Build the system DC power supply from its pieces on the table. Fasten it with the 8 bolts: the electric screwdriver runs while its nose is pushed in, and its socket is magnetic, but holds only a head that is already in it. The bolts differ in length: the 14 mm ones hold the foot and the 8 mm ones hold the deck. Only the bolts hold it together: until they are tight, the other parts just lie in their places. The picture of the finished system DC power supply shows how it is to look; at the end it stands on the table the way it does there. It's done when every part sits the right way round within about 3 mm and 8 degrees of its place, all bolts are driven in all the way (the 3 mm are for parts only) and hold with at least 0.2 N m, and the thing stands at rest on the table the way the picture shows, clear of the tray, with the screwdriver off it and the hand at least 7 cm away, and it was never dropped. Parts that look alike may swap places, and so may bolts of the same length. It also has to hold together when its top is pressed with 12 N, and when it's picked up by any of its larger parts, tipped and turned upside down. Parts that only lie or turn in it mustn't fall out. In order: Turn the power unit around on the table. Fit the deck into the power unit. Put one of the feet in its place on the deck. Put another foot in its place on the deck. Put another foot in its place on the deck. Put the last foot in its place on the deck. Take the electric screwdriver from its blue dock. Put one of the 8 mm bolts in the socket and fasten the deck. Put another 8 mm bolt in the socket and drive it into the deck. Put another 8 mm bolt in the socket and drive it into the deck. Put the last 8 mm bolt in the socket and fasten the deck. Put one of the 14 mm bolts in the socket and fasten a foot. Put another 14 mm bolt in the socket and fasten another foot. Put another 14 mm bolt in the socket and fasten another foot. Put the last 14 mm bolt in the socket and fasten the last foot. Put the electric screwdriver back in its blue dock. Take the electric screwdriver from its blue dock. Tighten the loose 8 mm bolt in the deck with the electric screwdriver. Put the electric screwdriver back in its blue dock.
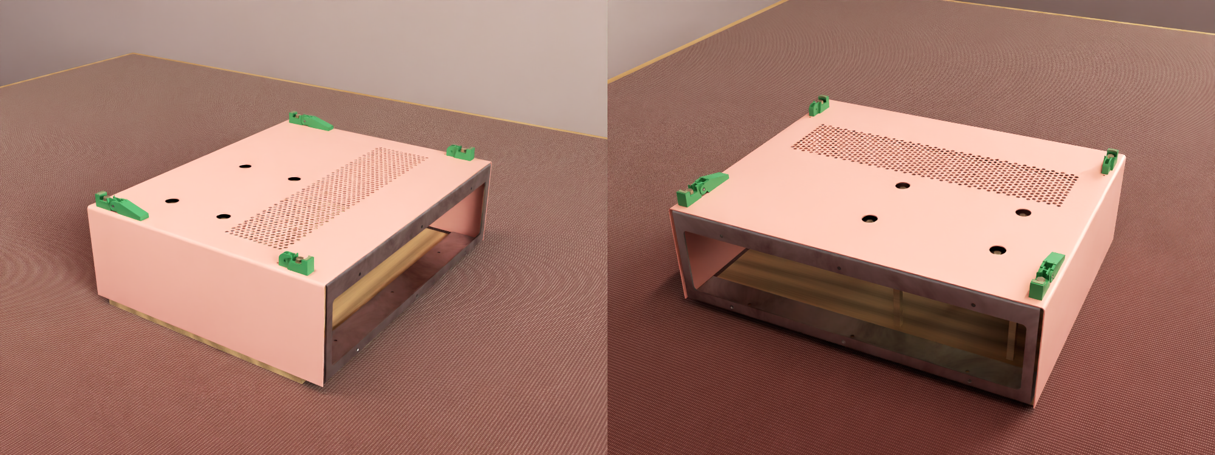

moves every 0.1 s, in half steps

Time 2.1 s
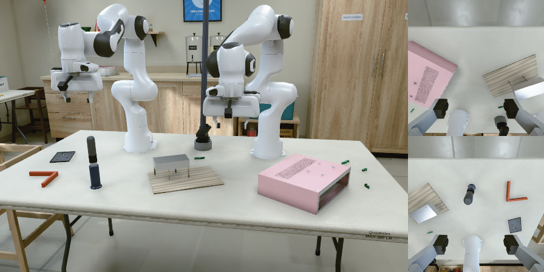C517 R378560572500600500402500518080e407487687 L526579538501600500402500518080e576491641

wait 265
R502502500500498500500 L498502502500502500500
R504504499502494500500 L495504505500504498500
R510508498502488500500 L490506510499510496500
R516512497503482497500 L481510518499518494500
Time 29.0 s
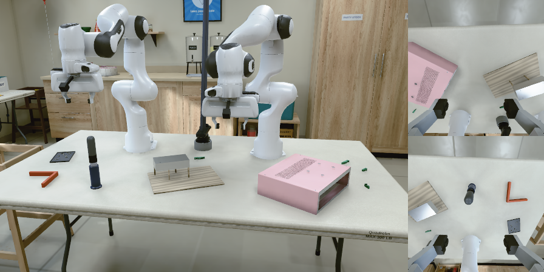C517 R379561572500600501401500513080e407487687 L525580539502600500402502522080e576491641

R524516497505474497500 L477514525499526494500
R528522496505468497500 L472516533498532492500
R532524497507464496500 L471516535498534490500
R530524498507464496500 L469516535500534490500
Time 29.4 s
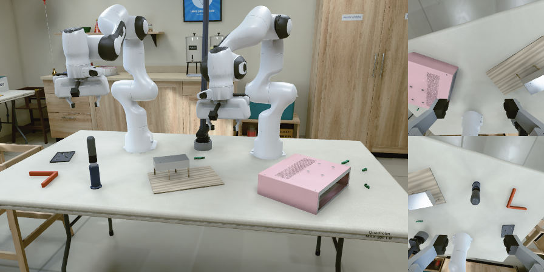C517 R385566571502600505401503490080e407488684 L519584546508600498410508543080e575490643

R532524497507464494500 L471516535500534490500
R534524495507466494500 L469516537498536492500
R534524495505466495500 L471516537498536492500
R534522497505464495500 L471518535500534490500
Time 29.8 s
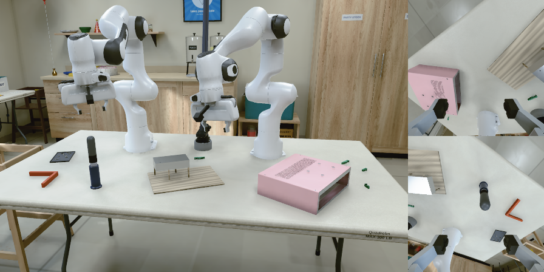C517 R392571570504599511407508464080e407488680 L513587554513599494425514565080e573490645

R533524499507464494500 L466516534500534490500
R533524501507466494500 L468518533500534490500
R531524502507466492500 L470516531500534492500
R533524499507464492500 L468516531500534492500
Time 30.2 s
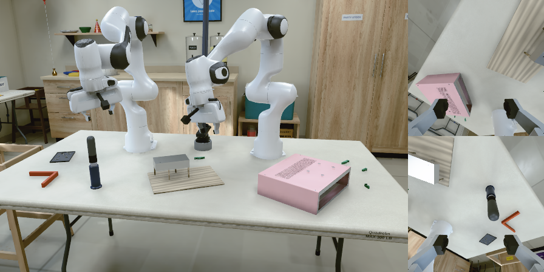C517 R399576571505598517421514441080e407489676 L506591561519598490446519582080e571490645

R535522499507464492500 L468514531500534492500
R535522499507466492500 L466516534500536490500
R533522501507466492500 L468516533500534490500
R533522501506466490500 L470518531500534490500
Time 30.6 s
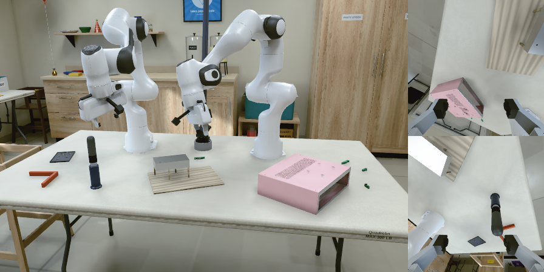C517 R407581570505597523441521422080e408490672 L499594568523596484471522593080e569491645

R533524501506466490500 L468518531500534492500
R533524501506466490500 L470518533500534492500
R533524503506466490500 L468518533500534490500
R531522503506466490500 L466518534500534490500
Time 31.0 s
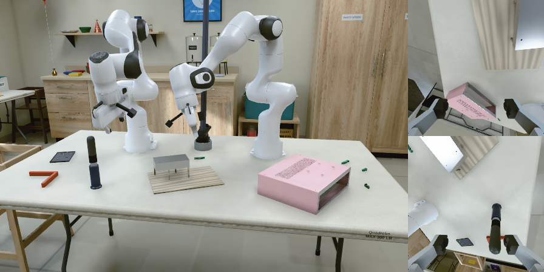C517 R414586571505596529465529411080e409492668 L492598575525594478498523597080e566492645

R531524503506466490500 L470518531500534492500
R533524501506466490500 L470518531500536492500
R535524501506466490500 L470518533500536490500
R535524503508466488500 L473520535500534490500
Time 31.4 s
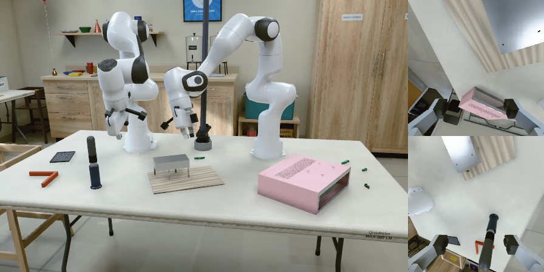C517 R421591571503594535492535407080e410494663 L486602582525593472526522594080e563493644

R536524505508466488500 L471520537500534490500
R535524503506466489500 L471522535500534490500
R535524503506468489500 L473524535500534490500
R534522505508468488500 L475524536500534490500
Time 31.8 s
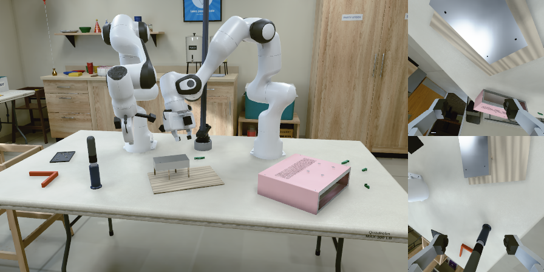C517 R429596572502592540519539410080e411496658 L480607589524591465551519584080e560494643

R534522507508466488500 L475524536500534490500
R534522507507466486500 L473526536500534490500
R537524508509468486500 L473526535500534490500
R534524507509468486500 L471526535500534490500
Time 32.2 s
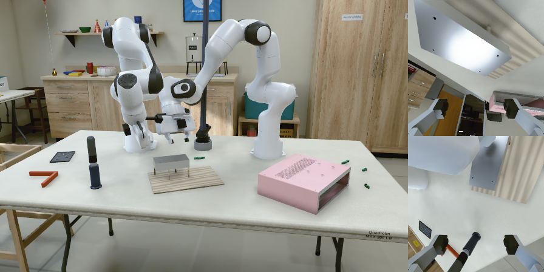C517 R436601573500589546545541421080e413499653 L474612597522589459572514568080e556496642

R534524505507468486500 L471528535500534490500
R532522505507468486500 L470532533499534488500
R532522507509468486500 L468532533499534488500
R532524507509468486500 L468534533500534490500
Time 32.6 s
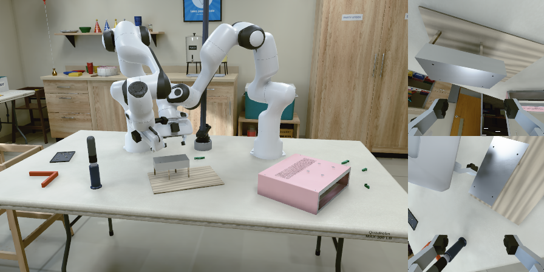C517 R443606575497586551568539438080e414502648 L467619604518587454588506547080e550500639

R534524507509468486500 L470536531498532490500
R535524509509468486500 L475538528498528490500
R533524509509470486500 L482536520501520494500
R532524507509470484500 L490530510
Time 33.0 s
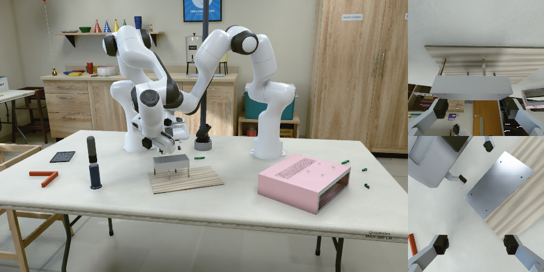C517 R451611577493583556584534459080e416506643 L462627610515585450596500528080e543504637

R530524508511468483500 L498522502500502500500
R531524510511468483500 L500510500
R531524510511470483500 L500502498
R531522510511470483500
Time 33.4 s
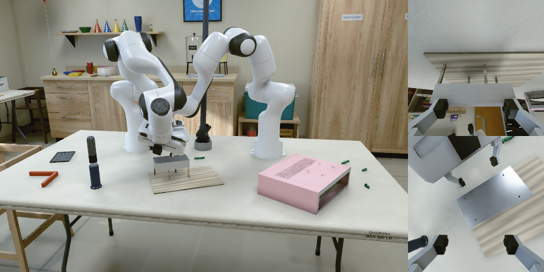C517 R457616578490579560595525483080e417511638 L461629610514585450596500527080e542506636

R531524510511470483500
R533524511511470483500
R531524510513472483500
R531524510513472483500
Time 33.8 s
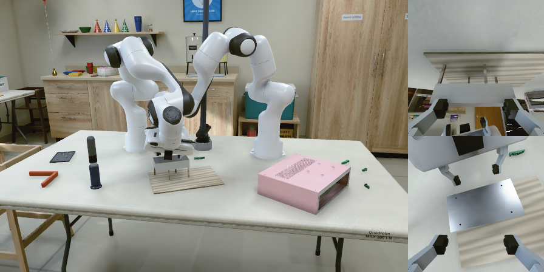C517 R464622581486575564599513508080e419517633 L461629610514585450596500527080e542506636

R529526510511472483500
R527526511511474485500
R518526508508482490500
R509528502503492495500
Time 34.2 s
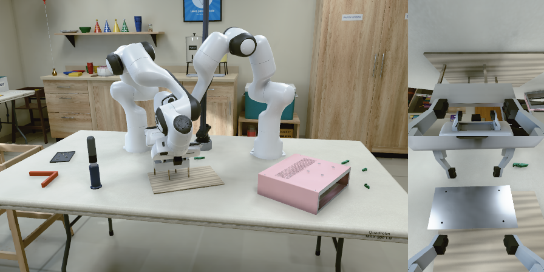C517 R470627583481572567596501526080e422523628 L461629610514585450596500527080e542506636

R504522499
hold
hold
hold
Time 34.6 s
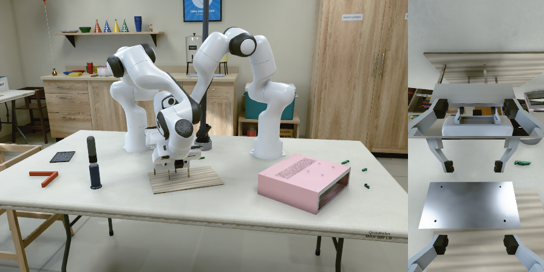C517 R470630583481572567596500527080e422524627 L461629610514585450596500527080e542506636

hold
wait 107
R497512497 L500512498
R496528493502498500500 L499530496
R497538495 L499540496
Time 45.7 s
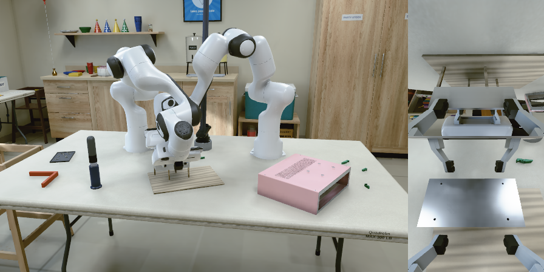C517 R470633582481572567596500528080e422526626 L461632610514585450596500527080e540507635

R498538498 L500540498
R498536500 L502536500
R500534502 L503534497
R500526508 L503522493
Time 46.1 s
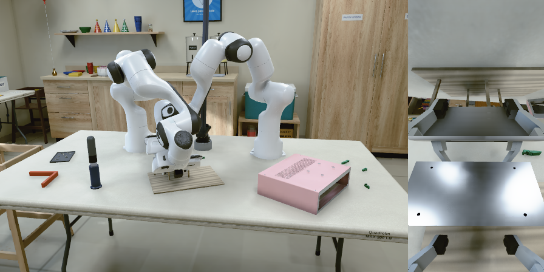C517 R469641582481571567596500528080e423531624 L461640609514585450596500527080e537512632

R497514515 L504514489
R495506515 L503504485
R496502511 L505502485
R498500509 L502502489
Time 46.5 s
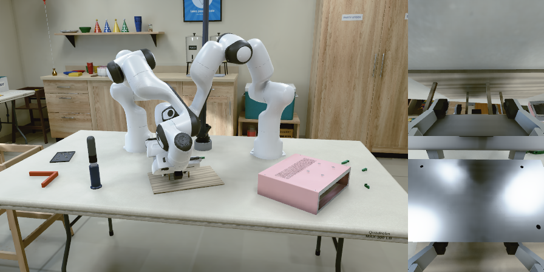C517 R468643585481572567596500528080e422530624 L462642607514585450596500527080e536513631

R499498506 L503502493
R499498506 L503500495
R497498507 L503498495
R497498507 L501494496
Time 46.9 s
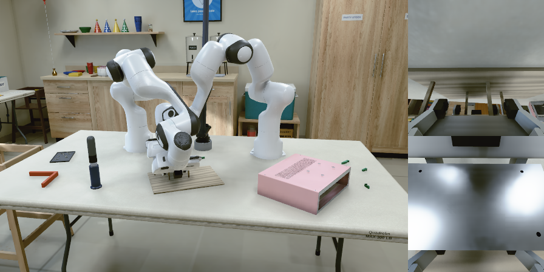C517 R468642586481572567596500527080e422529625 L463642605514585450596500527080e537513630

R498494509 L501490494
R497488507 L502486491
R497484507 L502482489
R497482505500500500500 L504484489
